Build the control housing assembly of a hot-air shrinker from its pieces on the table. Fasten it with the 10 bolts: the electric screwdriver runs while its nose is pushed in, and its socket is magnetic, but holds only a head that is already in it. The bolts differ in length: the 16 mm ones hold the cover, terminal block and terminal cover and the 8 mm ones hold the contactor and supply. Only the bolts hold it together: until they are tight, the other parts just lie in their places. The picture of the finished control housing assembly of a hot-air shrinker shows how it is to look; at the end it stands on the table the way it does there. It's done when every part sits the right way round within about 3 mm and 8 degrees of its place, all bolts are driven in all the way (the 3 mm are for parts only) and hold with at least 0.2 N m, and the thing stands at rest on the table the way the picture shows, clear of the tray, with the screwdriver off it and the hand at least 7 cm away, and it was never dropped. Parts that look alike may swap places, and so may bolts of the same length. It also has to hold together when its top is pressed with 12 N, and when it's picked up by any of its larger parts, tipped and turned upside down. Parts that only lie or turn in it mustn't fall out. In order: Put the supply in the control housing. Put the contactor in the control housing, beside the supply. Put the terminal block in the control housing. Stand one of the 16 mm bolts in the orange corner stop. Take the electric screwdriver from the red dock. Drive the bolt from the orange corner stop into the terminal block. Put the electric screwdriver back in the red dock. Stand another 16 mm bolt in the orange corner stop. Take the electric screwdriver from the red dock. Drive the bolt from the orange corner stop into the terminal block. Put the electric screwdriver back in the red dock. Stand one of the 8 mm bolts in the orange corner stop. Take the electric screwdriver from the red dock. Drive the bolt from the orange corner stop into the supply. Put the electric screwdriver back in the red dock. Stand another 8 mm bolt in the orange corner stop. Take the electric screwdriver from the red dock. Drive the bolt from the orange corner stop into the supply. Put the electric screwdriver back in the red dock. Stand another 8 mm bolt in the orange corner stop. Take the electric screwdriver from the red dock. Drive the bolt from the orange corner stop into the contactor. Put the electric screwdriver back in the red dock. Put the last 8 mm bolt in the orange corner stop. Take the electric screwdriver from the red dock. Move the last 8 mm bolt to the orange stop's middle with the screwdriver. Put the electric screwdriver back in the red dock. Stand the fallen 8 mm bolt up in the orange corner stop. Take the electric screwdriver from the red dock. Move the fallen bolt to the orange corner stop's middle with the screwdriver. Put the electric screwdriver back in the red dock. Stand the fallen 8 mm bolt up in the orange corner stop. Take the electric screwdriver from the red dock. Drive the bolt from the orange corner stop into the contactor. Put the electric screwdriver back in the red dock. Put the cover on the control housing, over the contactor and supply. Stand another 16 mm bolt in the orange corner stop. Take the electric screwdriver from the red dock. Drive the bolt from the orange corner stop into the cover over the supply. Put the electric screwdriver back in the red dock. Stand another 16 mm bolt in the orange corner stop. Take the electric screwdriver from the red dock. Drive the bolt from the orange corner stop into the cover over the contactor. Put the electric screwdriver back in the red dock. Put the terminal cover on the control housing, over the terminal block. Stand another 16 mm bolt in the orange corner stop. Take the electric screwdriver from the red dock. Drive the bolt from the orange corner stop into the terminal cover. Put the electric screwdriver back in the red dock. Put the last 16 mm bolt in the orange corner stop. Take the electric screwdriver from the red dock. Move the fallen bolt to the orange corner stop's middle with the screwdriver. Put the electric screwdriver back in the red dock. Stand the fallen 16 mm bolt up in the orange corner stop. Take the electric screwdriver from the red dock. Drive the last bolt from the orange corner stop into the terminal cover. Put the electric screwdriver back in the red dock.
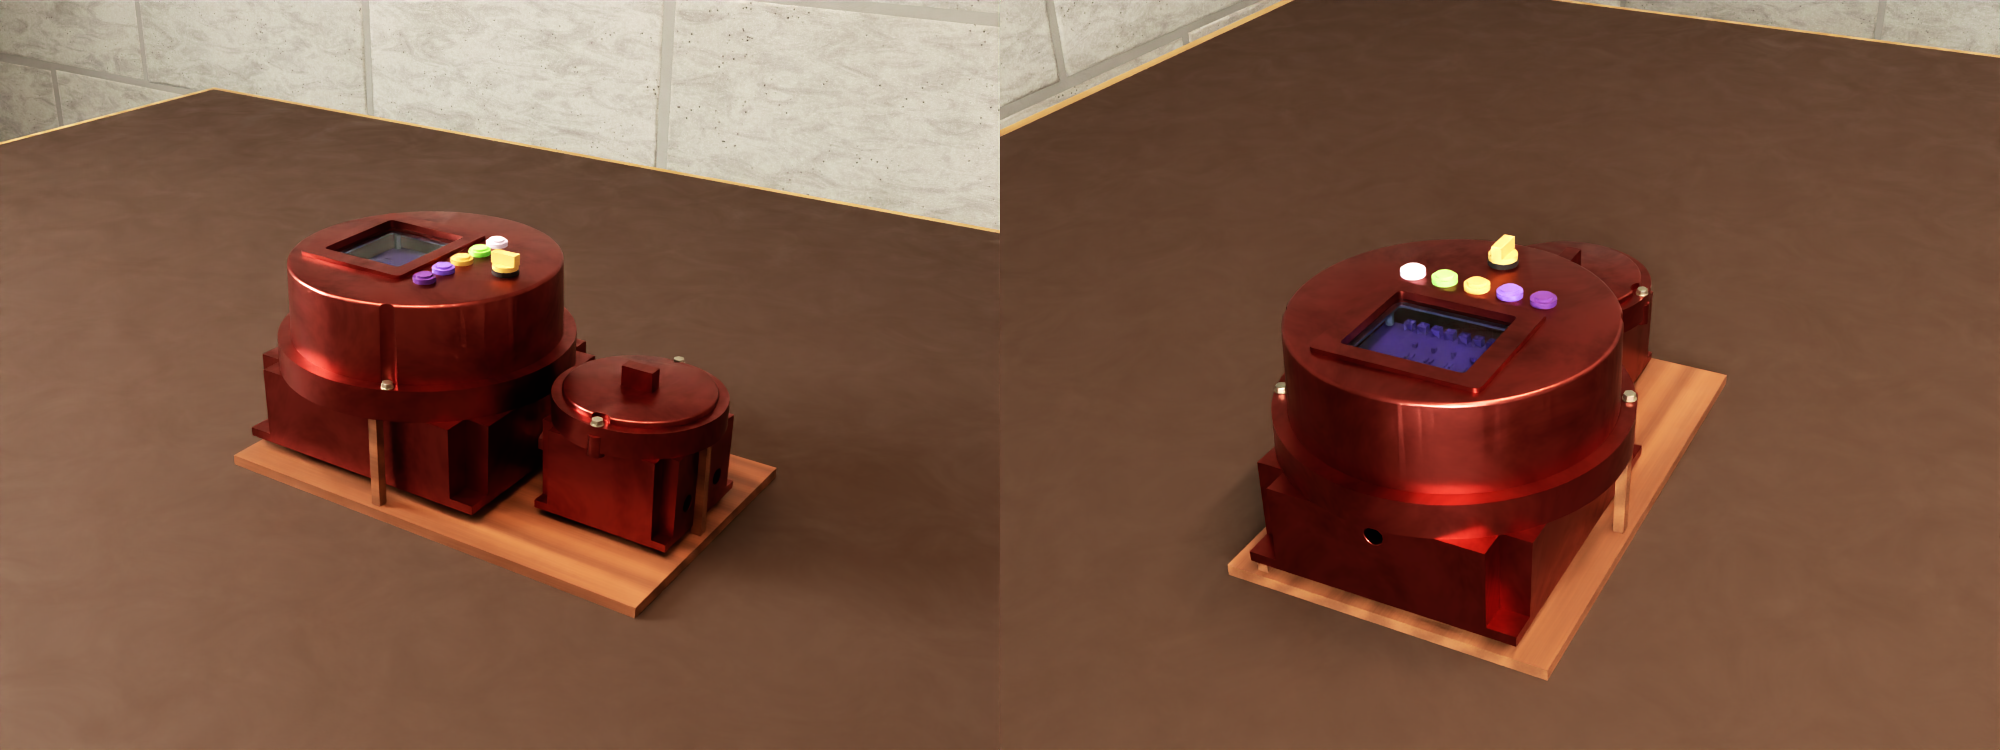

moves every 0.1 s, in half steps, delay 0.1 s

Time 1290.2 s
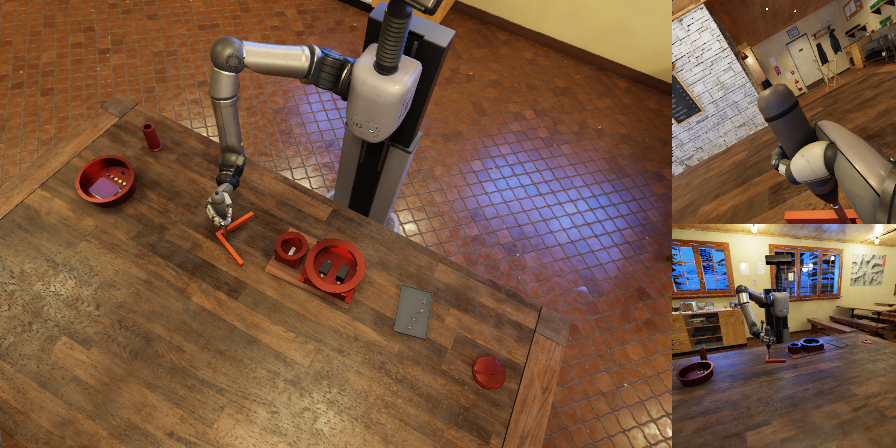C558 R451753401549520415413499450000t513538602i517546603m504540603r490544601e452679477

hold
hold
hold
hold
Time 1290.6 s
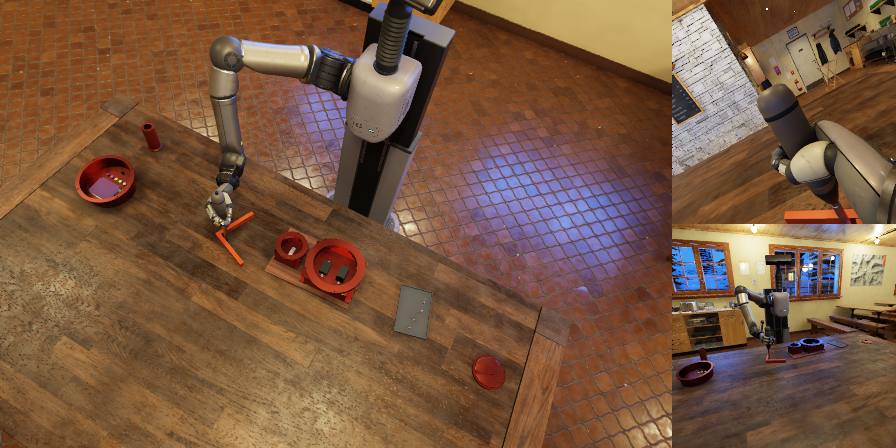C558 R451753401548520415413499450000t513538602i517546603m504540603r490544601e451679479

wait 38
R504498502
hold
R504500502
R504500502
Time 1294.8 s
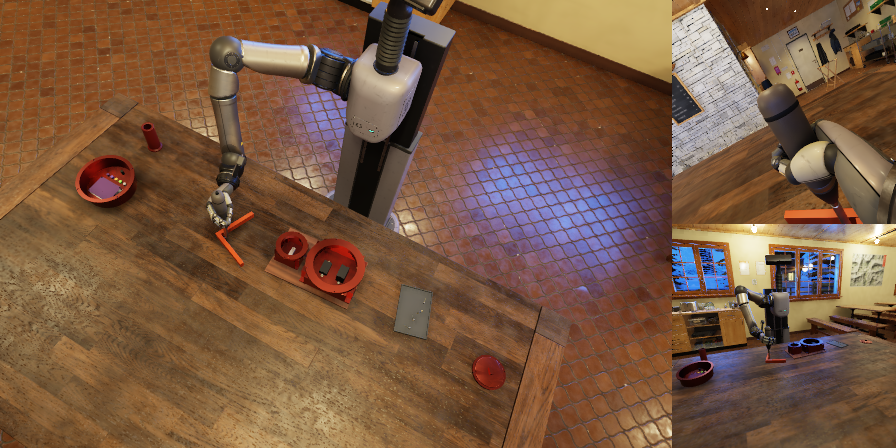C558 R452753401549520415413499450000t513538602i517546603m504540603r490544601e451679479

R504502502
hold
hold
R503498501
